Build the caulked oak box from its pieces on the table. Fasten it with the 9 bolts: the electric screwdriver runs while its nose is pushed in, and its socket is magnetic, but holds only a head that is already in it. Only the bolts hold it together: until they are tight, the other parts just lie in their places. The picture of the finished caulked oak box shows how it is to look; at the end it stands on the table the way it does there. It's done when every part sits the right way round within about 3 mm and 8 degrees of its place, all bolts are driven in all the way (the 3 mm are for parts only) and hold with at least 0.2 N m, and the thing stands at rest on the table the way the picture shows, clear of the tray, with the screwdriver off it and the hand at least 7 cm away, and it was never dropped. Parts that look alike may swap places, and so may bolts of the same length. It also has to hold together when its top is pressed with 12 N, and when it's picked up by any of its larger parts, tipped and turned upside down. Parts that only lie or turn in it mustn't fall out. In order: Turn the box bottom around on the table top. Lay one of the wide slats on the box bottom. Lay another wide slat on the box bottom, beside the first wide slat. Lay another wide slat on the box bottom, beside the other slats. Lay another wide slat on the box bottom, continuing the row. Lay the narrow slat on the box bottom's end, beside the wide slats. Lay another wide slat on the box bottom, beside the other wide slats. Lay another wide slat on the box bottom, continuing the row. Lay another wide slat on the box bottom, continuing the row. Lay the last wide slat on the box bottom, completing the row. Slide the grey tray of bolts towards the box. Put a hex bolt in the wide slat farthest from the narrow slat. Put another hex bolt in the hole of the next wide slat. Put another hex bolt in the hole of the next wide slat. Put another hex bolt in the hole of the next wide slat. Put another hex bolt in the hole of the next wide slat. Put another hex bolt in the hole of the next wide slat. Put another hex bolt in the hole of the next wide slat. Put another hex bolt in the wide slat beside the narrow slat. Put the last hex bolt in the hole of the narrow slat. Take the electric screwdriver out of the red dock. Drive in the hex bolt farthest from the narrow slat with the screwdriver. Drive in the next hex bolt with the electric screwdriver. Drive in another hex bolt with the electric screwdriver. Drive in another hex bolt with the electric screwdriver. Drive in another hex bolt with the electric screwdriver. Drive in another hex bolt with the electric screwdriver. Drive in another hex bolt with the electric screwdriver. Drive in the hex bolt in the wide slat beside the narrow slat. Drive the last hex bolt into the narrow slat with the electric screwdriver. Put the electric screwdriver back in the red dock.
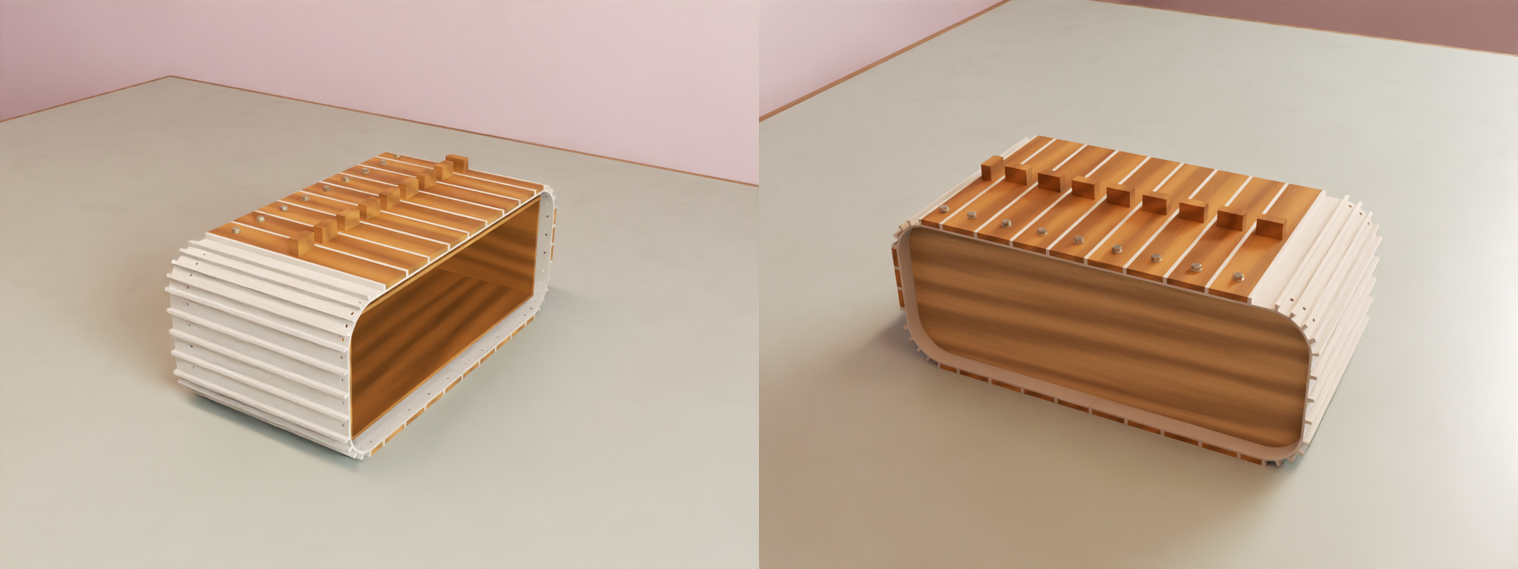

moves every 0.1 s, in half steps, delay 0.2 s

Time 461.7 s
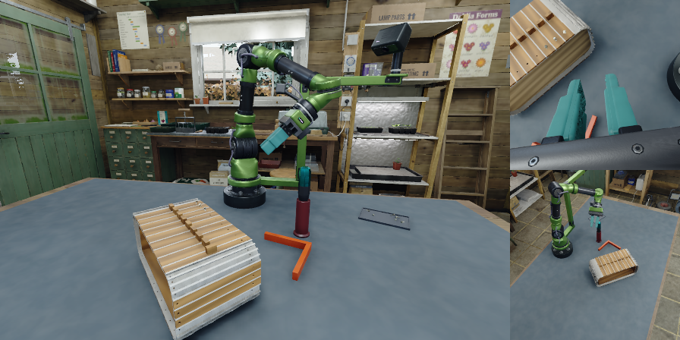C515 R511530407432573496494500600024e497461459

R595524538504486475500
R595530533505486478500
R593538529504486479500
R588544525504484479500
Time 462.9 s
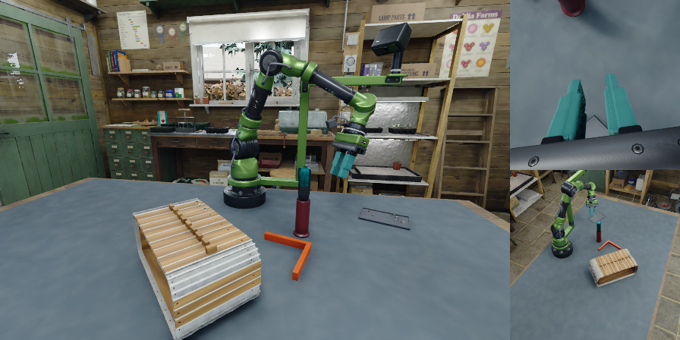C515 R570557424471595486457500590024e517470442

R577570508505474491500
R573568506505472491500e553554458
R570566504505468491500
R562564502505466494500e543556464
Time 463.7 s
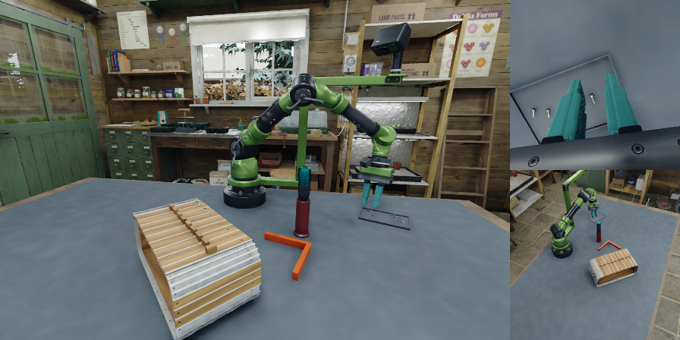C515 R598583427487598485423499564024e537491427

R504510500
hold
hold
hold
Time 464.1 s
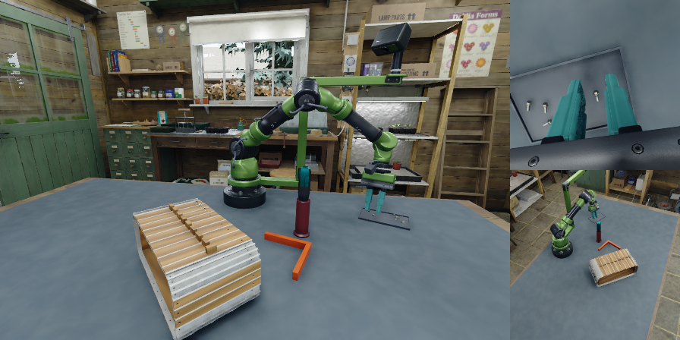C515 R599586427488598485420500561024e538493427

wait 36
R500500500500500500489
R502502501e499506493
R502506501
R502510501500498500500e502512487
R502510501
R502510501
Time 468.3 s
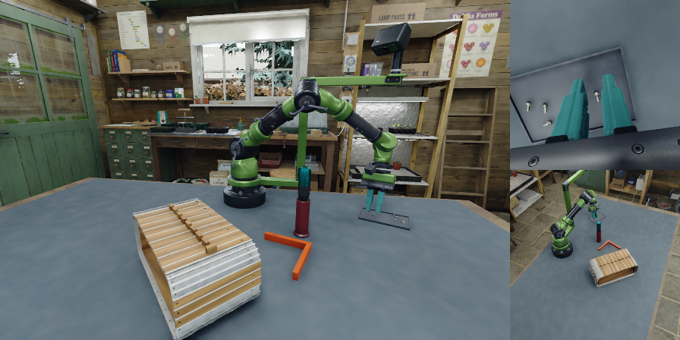C515 R600587427488598485420500560013e539495425

R502510501
R502510501
R502510501
R500510500
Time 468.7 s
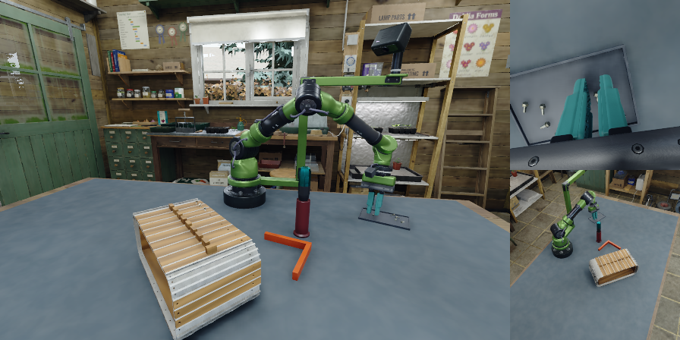C515 R600589428489598485420500560013e539496424

R498508499
R500506500
R501504498
hold
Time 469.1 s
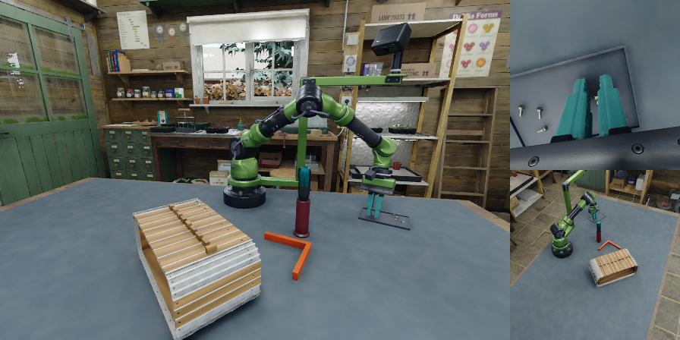C515 R600591428489598485420500560013e540497424

R500504500500500500487
hold
hold
hold
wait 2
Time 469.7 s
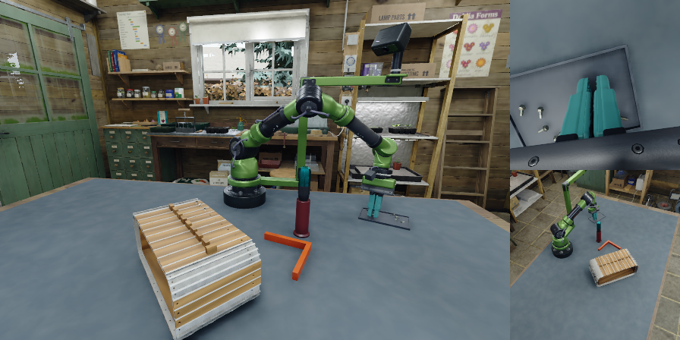C515 R600591428489598485420500560006e540497424

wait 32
R498502499
R497496501
R495486497496504503500
R490474488493510505500
R477466475488518510500e493486505
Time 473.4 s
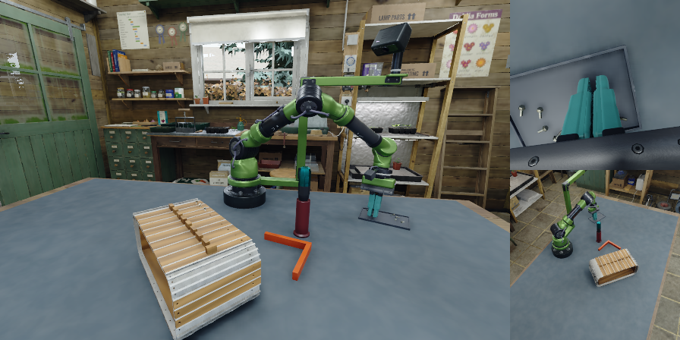C515 R600590427488598484421500561006e540496425

R463462463486528515500e491490500
R450460448481536520500e493492501
R437462434478538525500
R428464430482536527500
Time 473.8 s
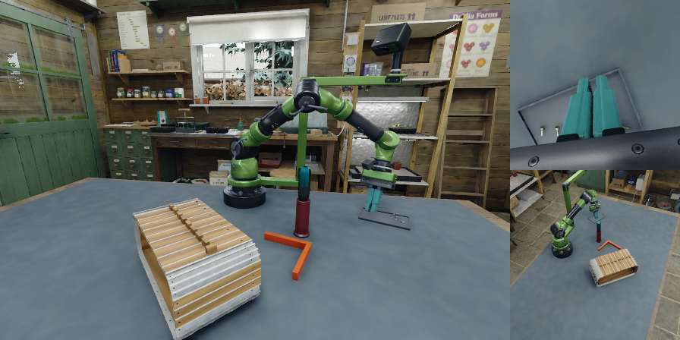C515 R592581419474594477435500576006e538493426

R423466431485532526500
R418468431485526524500
R416468432489524521500
R414470436491522522500
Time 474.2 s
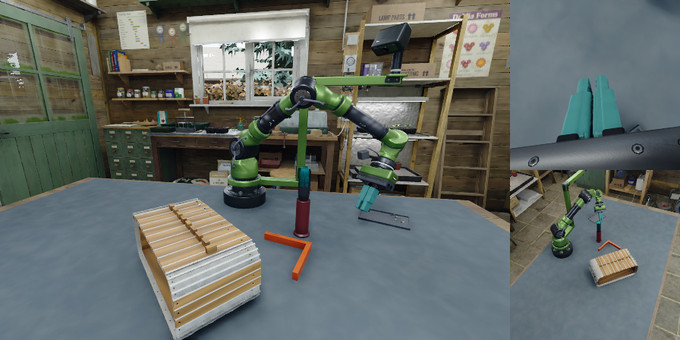C515 R575574404451584475455500589006e535490426

R416472441491520522500e477492488
R415472443494518521500
R413472442494518521500
R409472445494518521500
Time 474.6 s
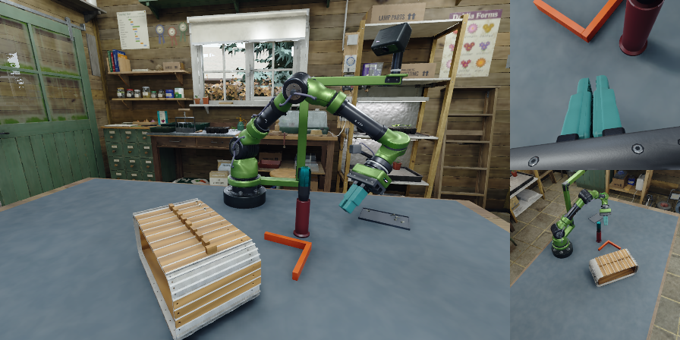C515 R556567390435573480470500595006e529487424

R406472452494516520500
R407476457496514521500
R410480461495514522500
R408484464495514522500
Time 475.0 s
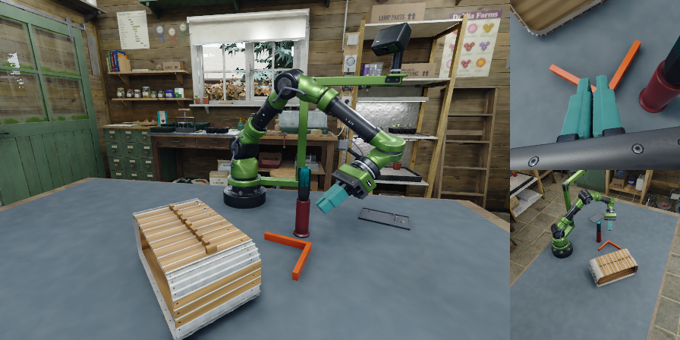C515 R535561379422561486482500598006e524485422

R407484466498514521500
R404482469499514524500
R400482471499514524500
R396482480498512526500
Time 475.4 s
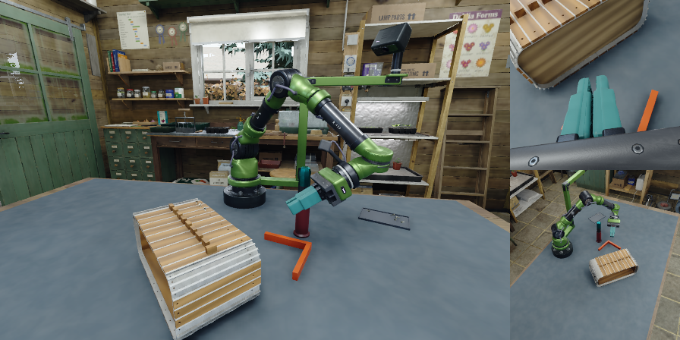C515 R514557371411546495494500600006e521485420

R391484489499512529500
R392488496501512530500
R395490503501512532500
R412494505501510532500
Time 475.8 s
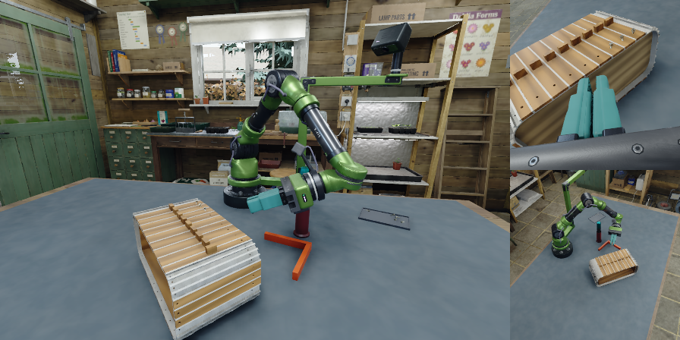C515 R490554368404526504504500600006e518486416

R432500506502508530500e498528474
R454500506502506526500
R475502505501504516500
R491502504501502507500
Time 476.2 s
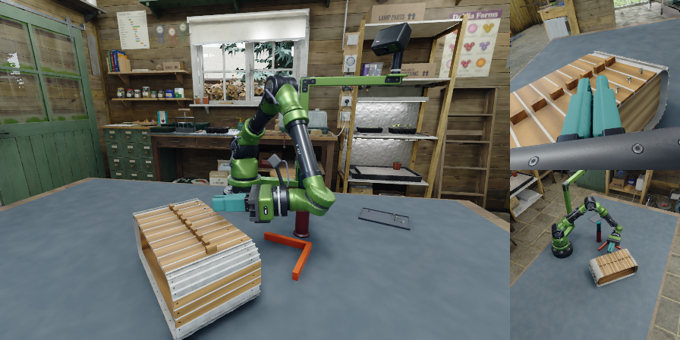C515 R474553369401503510510500599006e517492411

R497500501501500503500
hold
hold
hold
hold
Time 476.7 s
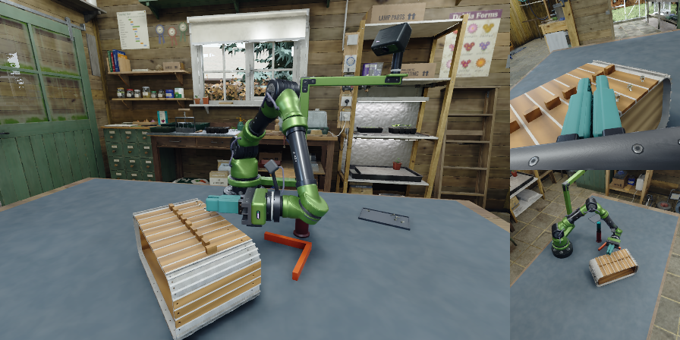C515 R473554370401500511511500599006e518493411

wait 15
R502502501
R504502500
R504504500
hold
hold
hold
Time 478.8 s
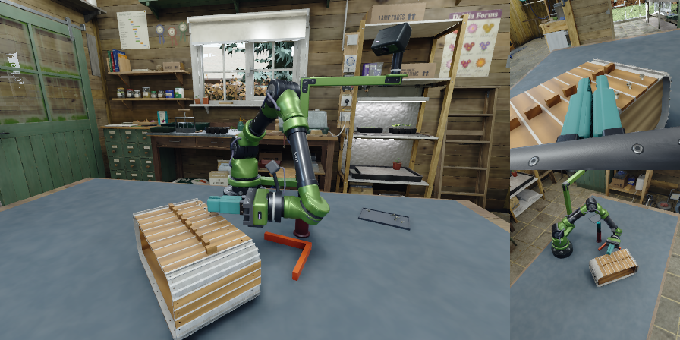C515 R473554370401500511511500599006e518493410

hold
hold
hold
hold
hold
R502500501
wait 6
R500502500501500507500
R500504500503500511500
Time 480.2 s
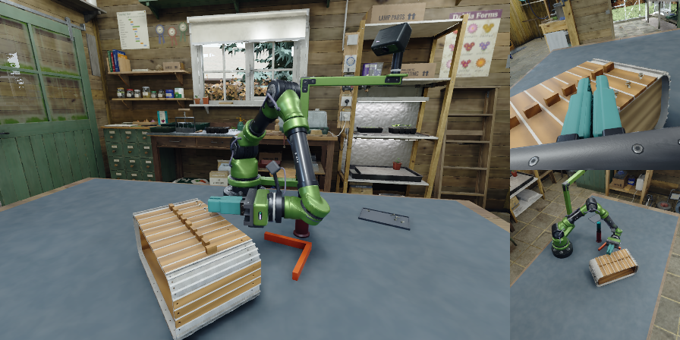C515 R474554370401500511511500599006e519493411

R500504500503500508500
R500506500
R500506500
R500506500
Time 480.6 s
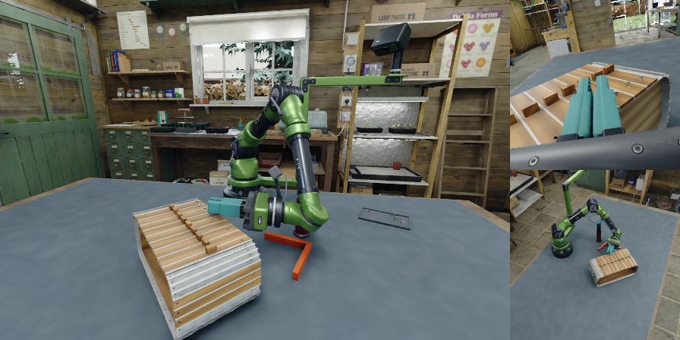C515 R473555370401494511511499599006e521497409

hold
R499502497
R501500498
R503500499
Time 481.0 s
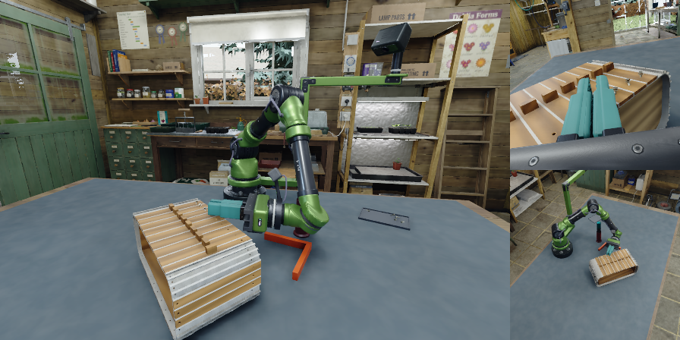C515 R473556370401494511511499599006e521497409

R504500502
R503500504
R502500505
R499500506
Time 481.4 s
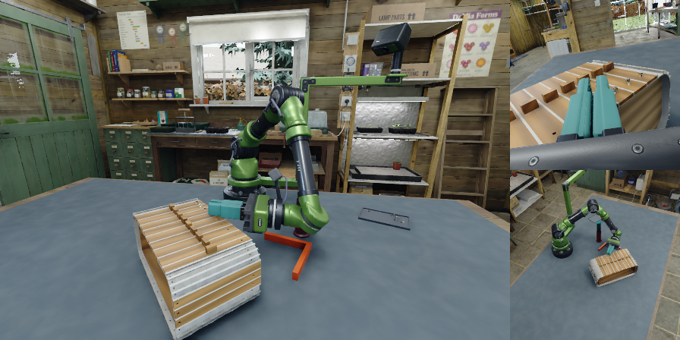C515 R474556370401494511511499599006e521497409

R498500504
R496500503
R496500500
R496500498
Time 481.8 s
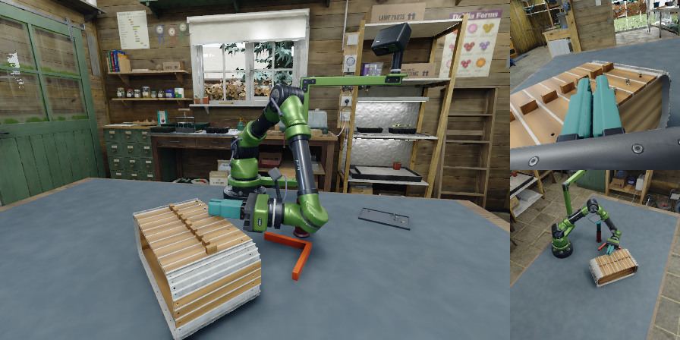C515 R473556370401494511511499599006e521497409

R499500497
R501502498
R502502501
R501502503
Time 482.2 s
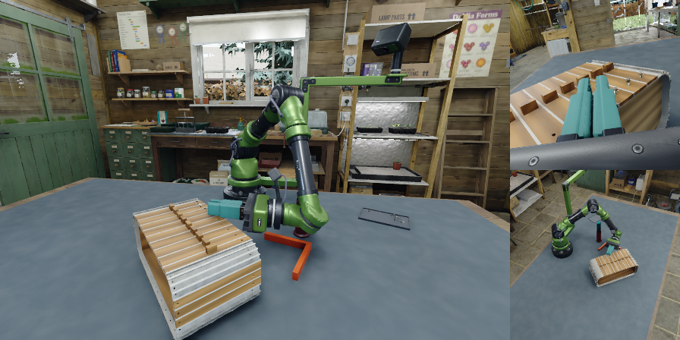C515 R473556370401494511511499599006e521497409

hold
hold
hold
hold
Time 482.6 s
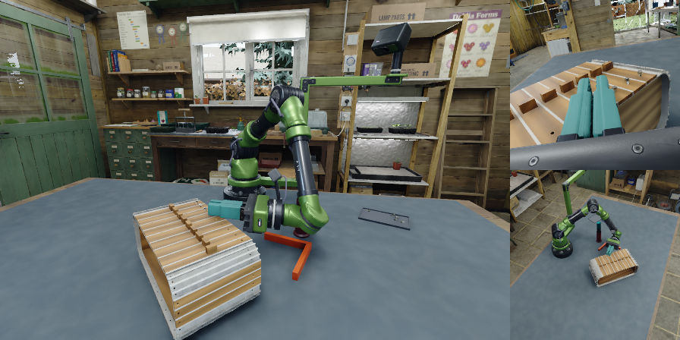C515 R473556370401494511511499599006e521497409

hold
hold
R500500500499500497500
R499502502498500495500
